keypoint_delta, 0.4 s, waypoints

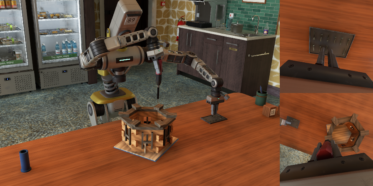R 113 442 1575, 26 96 -13, -45 0 -89, 30. L 497 789 1805, 0 100 0, -90 0 -43, 12. Base. Camera 827, 0 34 94, 100 -1 0

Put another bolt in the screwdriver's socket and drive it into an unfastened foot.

R499510500487501475514501527 L500516500 B500500500
